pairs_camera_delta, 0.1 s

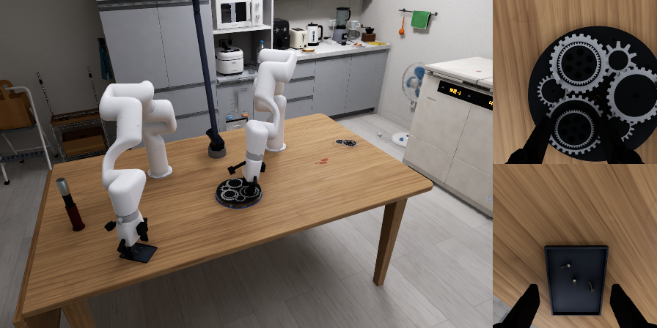R -402 306 1200, 3 86 51, 28 -50 82, 89. L 9 100 1469, -17 87 46, -29 -49 83, 65. Camera 902, -3 -86 -52

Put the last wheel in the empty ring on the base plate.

R: position x=+0 y=+0 z=+0 | L: position x=-1 y=-14 z=-9
